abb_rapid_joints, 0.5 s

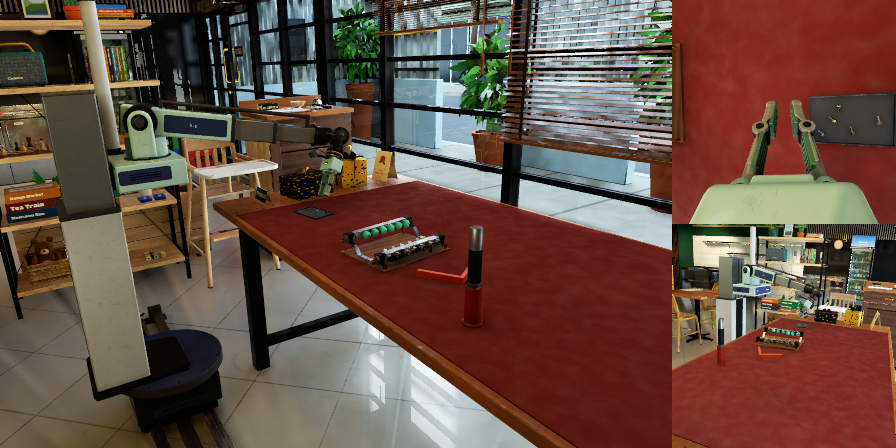R joints 16 81 129 128 -24 -105 -23, 620 -250 109, -49 -28 -83, -17 96 -22, 17. Torso joints 685. Base. Camera -262 -1909 593, 46 83 -31, 87 -50 -4
MoveAbsJ [15.5,80.6,128.6,127.9,-23.8,-105.1,-23.1], vmax, fine, tool0;
g_MoveTo 17.0;
Set_torso [685.0];
Set_base [0.0,0.0,0.0];

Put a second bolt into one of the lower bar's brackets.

MoveAbsJ [7.0,76.7,144.9,144.2,-20.6,-110.7,-32.3], vmax, fine, tool0;
Set_base [0.1,-0.1,0.0];
